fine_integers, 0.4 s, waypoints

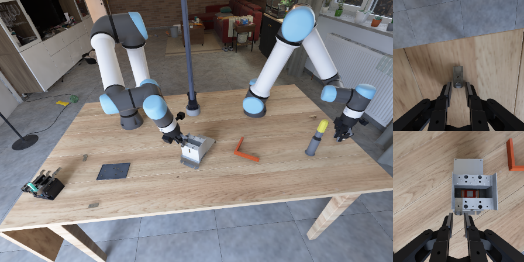R 453 -85 157, -31 21 -92, 56 83 0, 21. L 398 775 27, 0 0 -100, 99 -15 0, 27. Camera 1102 -23 760, -76 2 -65, 8 100 -6
45274,-8492,15707,-8005,-26463,-1649,2087,39780,77508,2690,23817,20452,-27,2659

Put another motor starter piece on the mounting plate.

45275,-8476,15689,-8003,-26462,-1646,2088,39782,77536,2430,23826,20458,-4,2656
